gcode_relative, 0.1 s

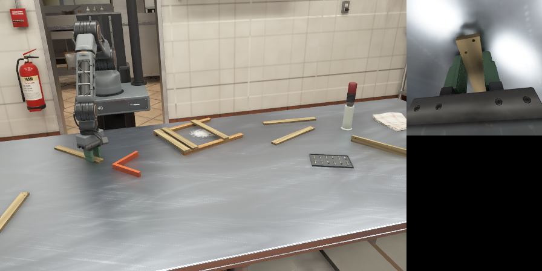R 549 -75 17, 1 0 -100, 69 -72 1, 26. Base. Camera 1878 52 638, -89 22 -40, 25 97 -2

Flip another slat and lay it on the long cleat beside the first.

G91 G1 X-0.2 Y1.1 Z10.0 A0.0 B0.0 C0.3 S0.0
